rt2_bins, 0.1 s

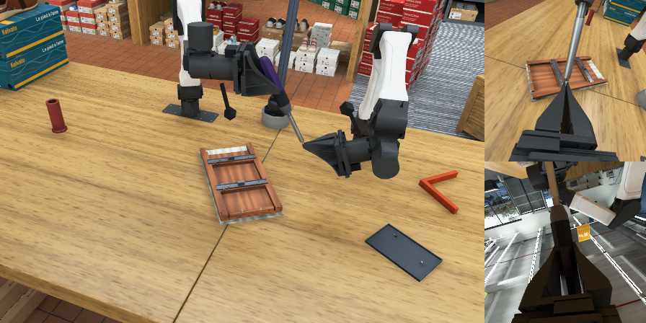R 382 85 316, -16 99 5, -99 -16 2, 27. L 365 173 172, 15 -91 -37, -99 -17 1, 1. Camera 1211 289 725, -77 -26 -59, -34 94 3

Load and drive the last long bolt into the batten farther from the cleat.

0 128 128 128 128 128 128 198 128 128 128 128 128 129 255
